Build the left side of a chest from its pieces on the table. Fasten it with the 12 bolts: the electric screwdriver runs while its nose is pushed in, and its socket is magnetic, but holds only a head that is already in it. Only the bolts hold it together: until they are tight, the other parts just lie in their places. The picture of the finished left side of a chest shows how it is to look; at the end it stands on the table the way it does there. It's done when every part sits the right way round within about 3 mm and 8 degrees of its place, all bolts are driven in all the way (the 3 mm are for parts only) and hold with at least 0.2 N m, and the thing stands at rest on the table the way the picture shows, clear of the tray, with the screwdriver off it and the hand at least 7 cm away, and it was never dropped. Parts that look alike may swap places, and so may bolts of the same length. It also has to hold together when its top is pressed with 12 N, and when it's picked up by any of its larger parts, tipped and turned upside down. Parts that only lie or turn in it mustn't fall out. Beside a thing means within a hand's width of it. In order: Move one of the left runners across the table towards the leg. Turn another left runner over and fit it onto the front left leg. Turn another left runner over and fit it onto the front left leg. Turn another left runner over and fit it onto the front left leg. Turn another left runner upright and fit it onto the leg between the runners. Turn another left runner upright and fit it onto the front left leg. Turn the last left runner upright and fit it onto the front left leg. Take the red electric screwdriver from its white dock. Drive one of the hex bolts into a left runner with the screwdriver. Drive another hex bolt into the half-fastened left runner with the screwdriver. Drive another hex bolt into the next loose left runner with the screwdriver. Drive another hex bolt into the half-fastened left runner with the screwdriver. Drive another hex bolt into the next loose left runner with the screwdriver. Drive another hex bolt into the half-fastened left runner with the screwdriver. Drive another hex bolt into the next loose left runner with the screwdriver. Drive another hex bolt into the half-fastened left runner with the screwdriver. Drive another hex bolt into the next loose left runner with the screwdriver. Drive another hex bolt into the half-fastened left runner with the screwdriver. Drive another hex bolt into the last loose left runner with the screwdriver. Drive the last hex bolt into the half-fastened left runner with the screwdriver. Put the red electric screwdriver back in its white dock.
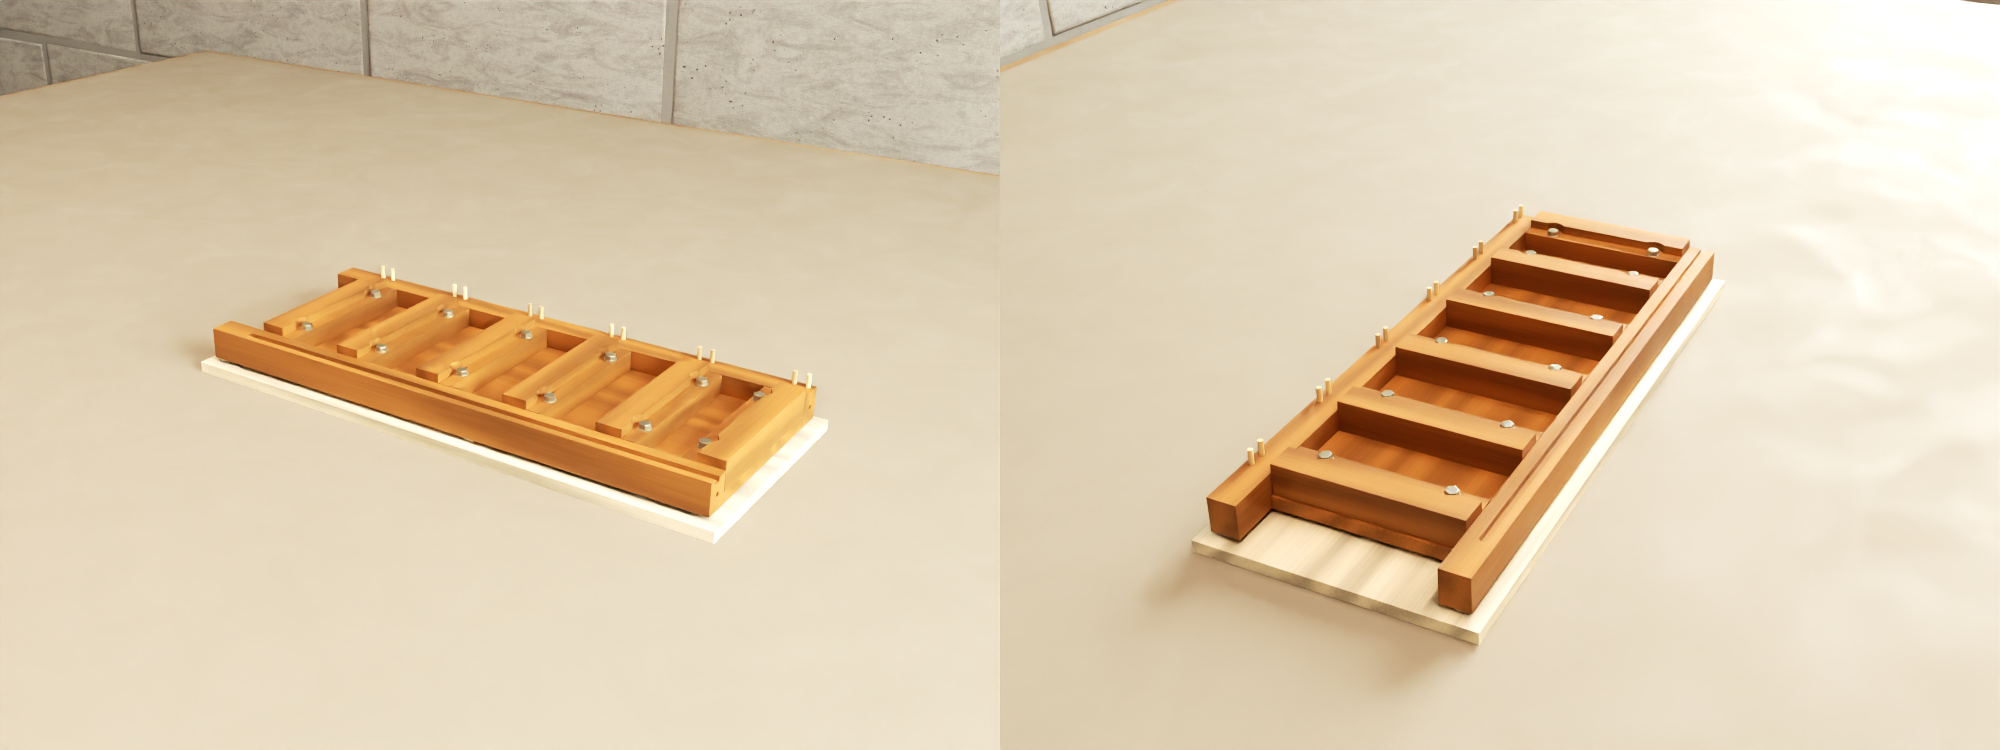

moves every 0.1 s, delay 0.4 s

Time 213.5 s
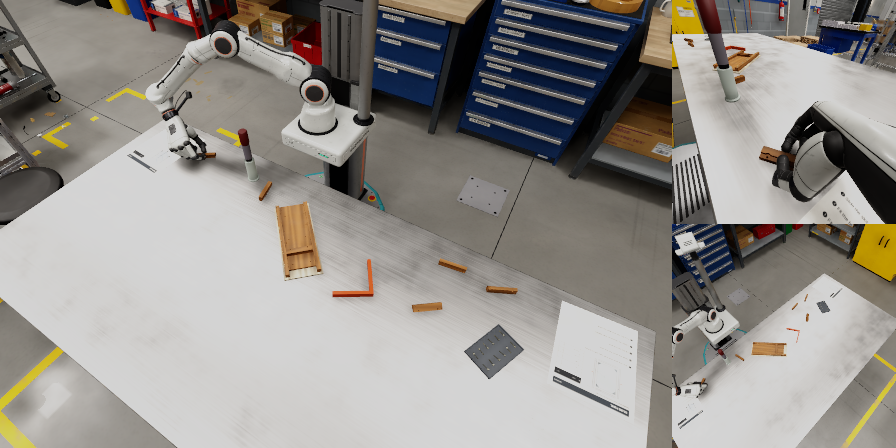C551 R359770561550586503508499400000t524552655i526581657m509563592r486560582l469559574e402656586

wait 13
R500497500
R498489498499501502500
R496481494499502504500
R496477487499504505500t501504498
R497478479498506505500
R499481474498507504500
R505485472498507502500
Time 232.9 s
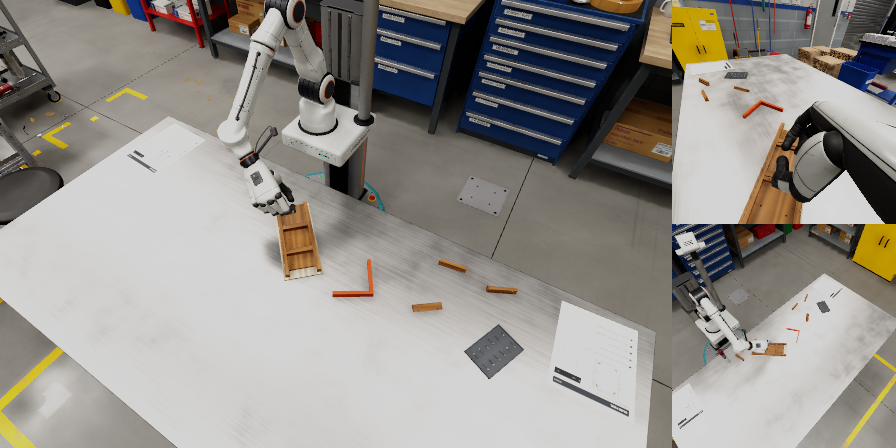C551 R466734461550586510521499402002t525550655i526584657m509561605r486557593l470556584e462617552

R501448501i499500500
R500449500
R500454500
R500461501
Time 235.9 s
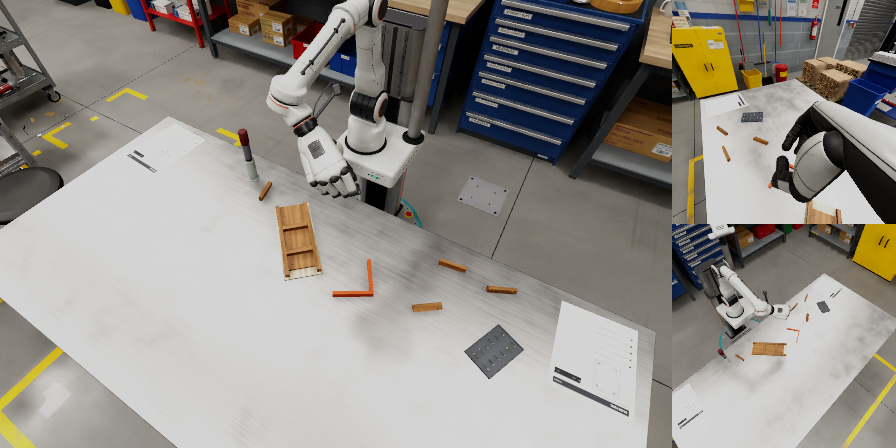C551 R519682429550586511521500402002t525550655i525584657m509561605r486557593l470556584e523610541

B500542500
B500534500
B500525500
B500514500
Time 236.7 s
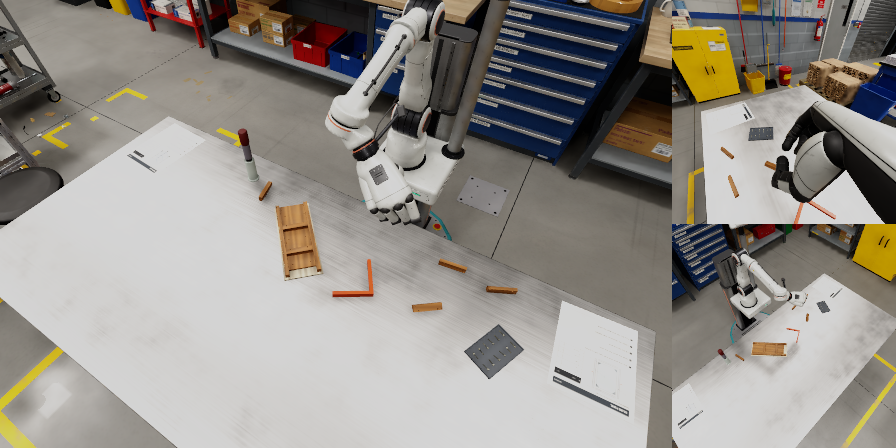C551 R554682409550586511522500402002t525550655i525584657m509561605r486557593l470556584e560610520

hold
hold
hold
hold
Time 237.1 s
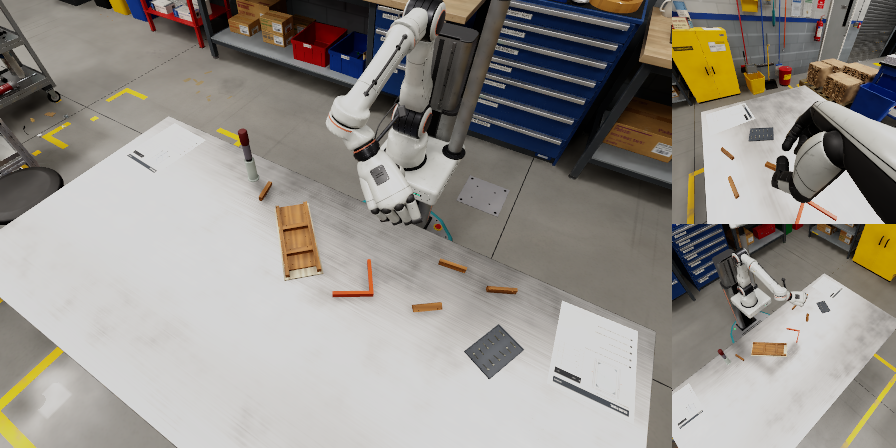C551 R554682409550586511521500402002t525550655i525584657m509561605r486557593l470556584e561610519

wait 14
R500502501
R500506501e500507500
R500510501e500512500
R500513501e500516500
R500517501e500519500
R500522501e500523500
R500525501e500526500
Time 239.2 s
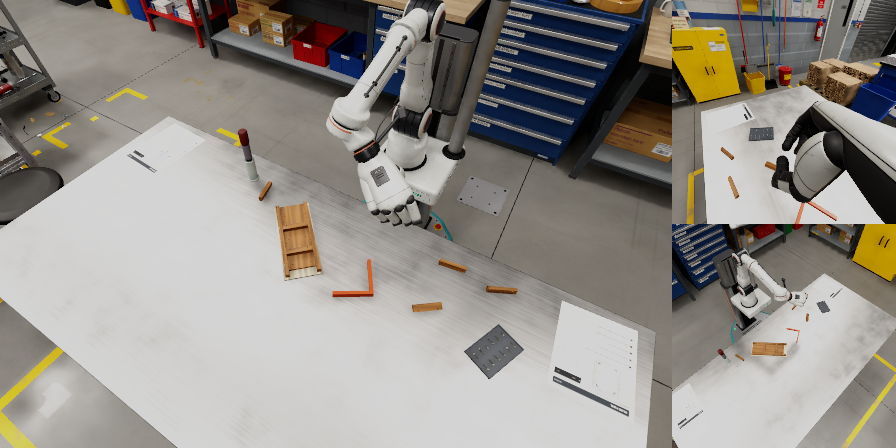C551 R554683409550586511521500402002t525550655i525584657m509561605r486557593l470556584e561611519

R500527501e500529500
R500530501e500534501
R500532501e501539501
R500534501e501545502
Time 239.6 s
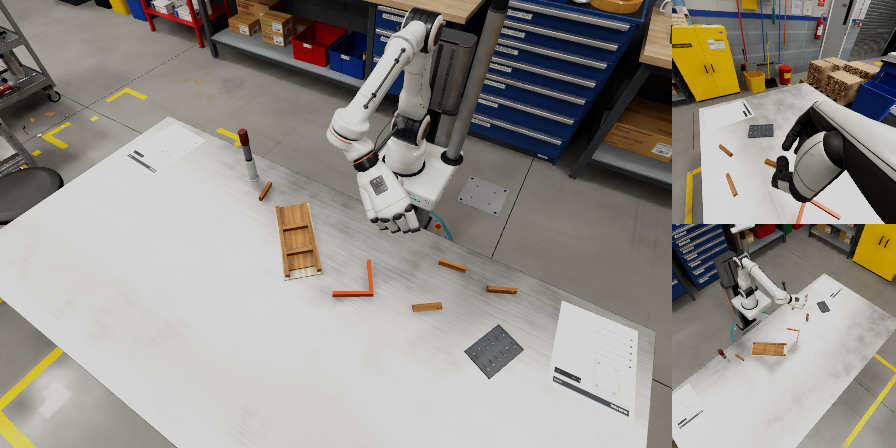C551 R554691409550586511521500402002t525550655i525584657m509561605r486557593l470556584e561620519

R500536501e502552503
R499536501e502558504
R499536501e503564505
R500537501e504571507
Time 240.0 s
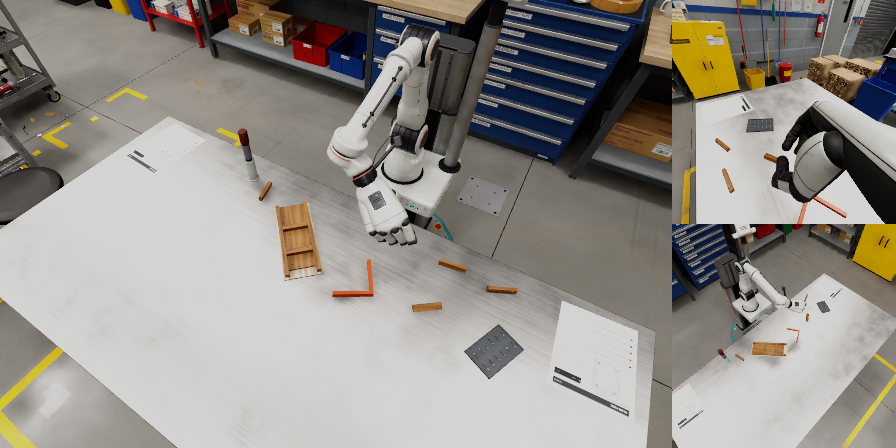C551 R554705408550586511521500402002t525550655i525584657m509561605r486557593l470556584e560630518

R500536501e505576508
R500534501e506581510
R500533501e506585511
R500531501e507589512
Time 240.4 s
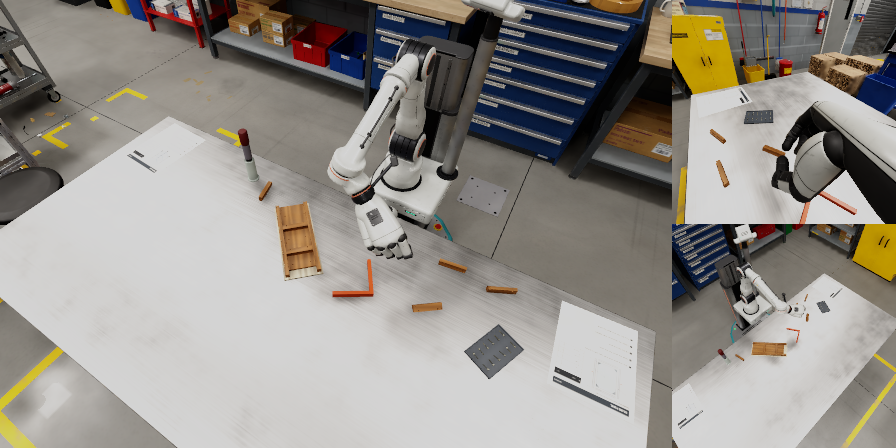C551 R554721408550586511521500402002t525550655i525584657m509561605r486557593l470556584e559640517

R500528501e508590514
R500525501e508590515
R500522501e509589515
R500518501e509587515
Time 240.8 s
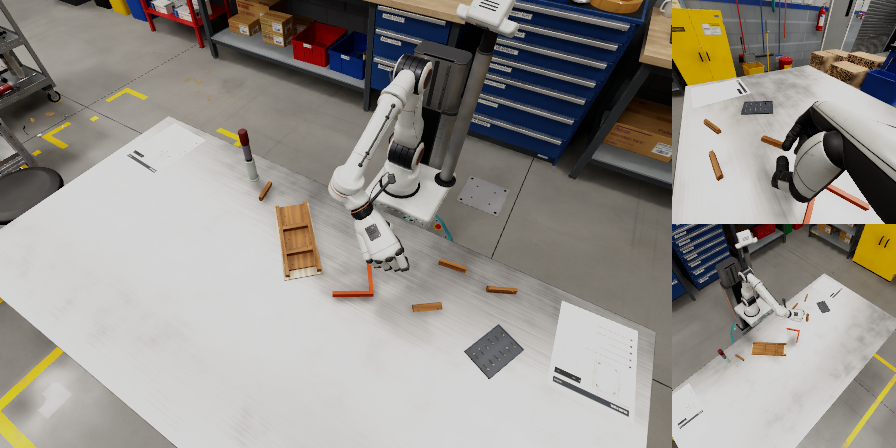C551 R554737409550586511521500402002t525550655i525584657m509561605r486557593l470556584e559650516

R499513501e508582515
R499510500e508576514
R500506500e507568513
Re507559511
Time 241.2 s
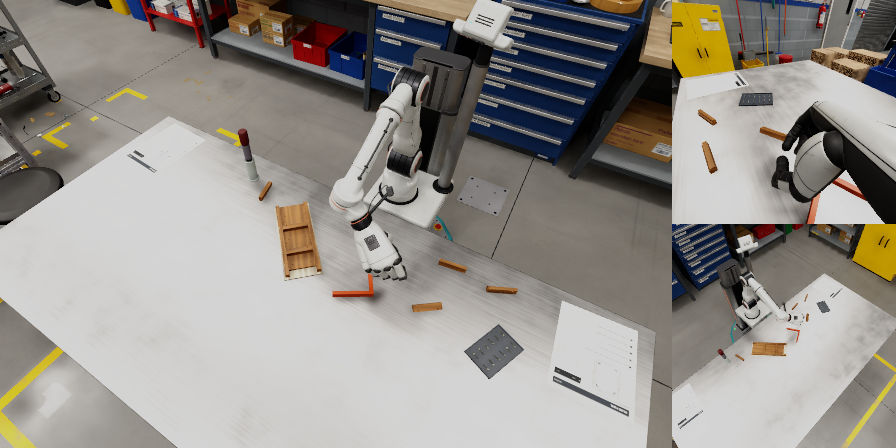C551 R554749409550586511521500402002t525550655i525584657m509561605r486557593l470556584e558660515

Re505549509
Re504540507
Re503530505
Re501521503
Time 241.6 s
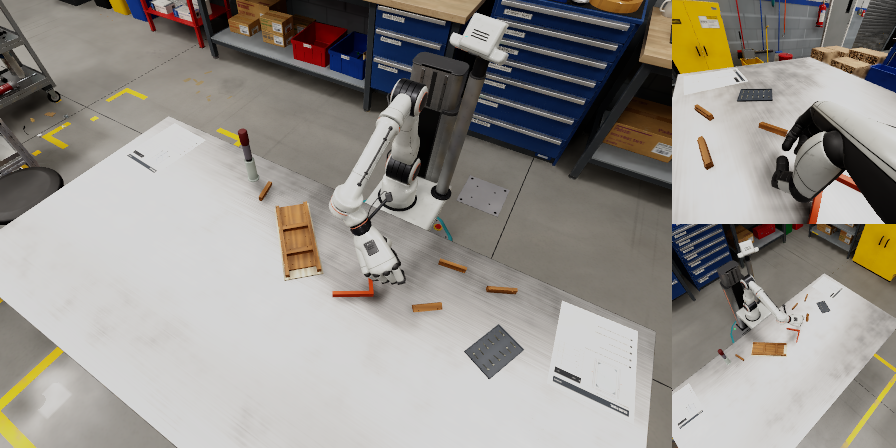C551 R554754409550586511521500402002t525550655i525584657m509561605r486557593l470556584e559670517

hold
hold
hold
hold
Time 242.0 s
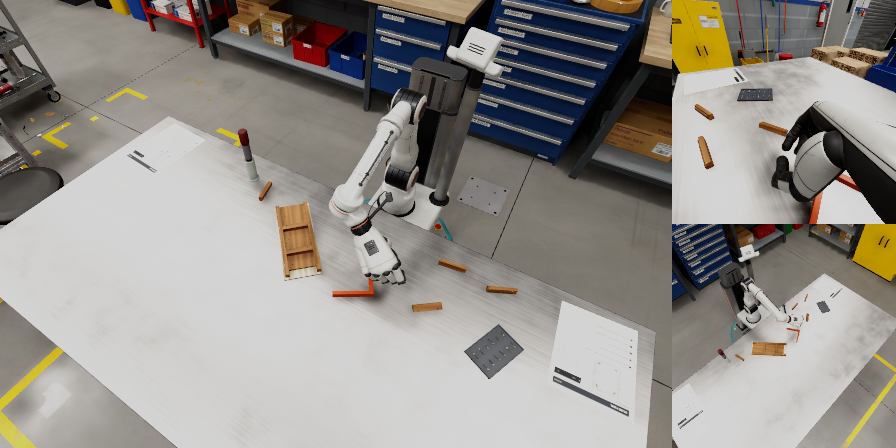C551 R554754409550586511521500402002t525550655i525584657m509561605r486557593l470556584e561680519

hold
hold
hold
hold
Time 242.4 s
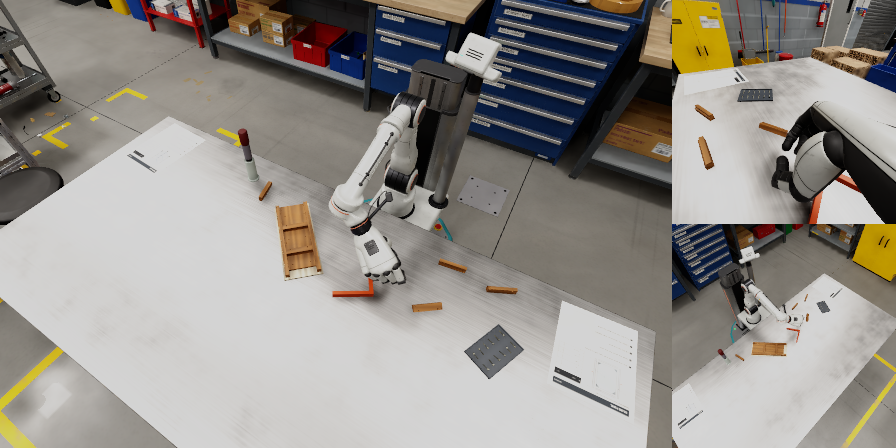C551 R554753409550586511521500402002t525550655i525584657m509561605r486557593l470556584e561682519

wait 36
R499496501
R498488502
R496482506499499501500
R489481512499498503500
R482485518498497505500
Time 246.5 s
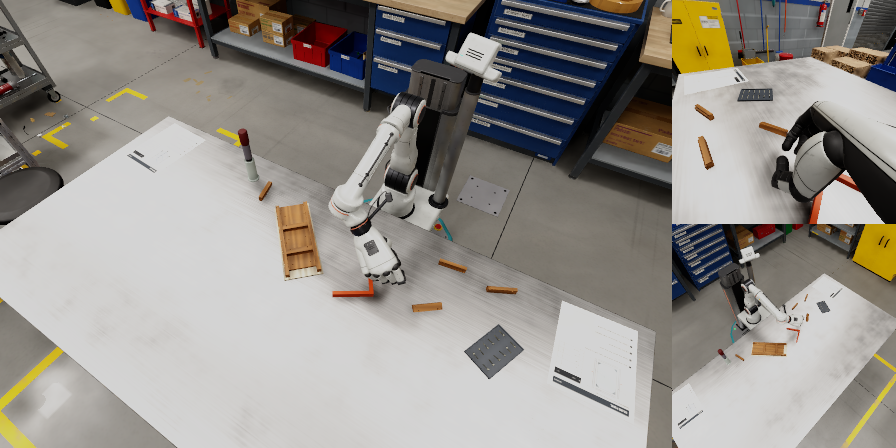C551 R554754409550586511521500402002t525550655i525584657m509561605r486557593l470556584e561682519

R478493521498497506500
R474500525497496507500
R469503530497495508500
R466503532497495508500
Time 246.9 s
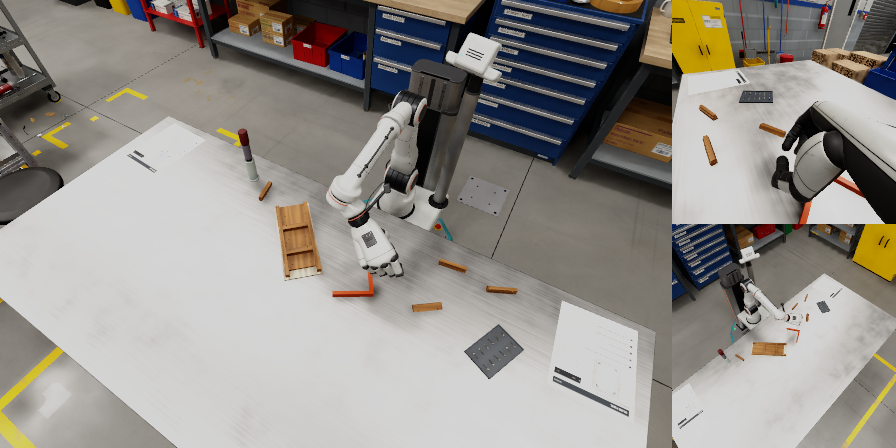C551 R550747412547587510523499403002t525550655i525584657m509561605r486557593l470556584e562682521

R464503533497494509500
R465503533498494509500
R465501532498494509500
R464501532497494510500
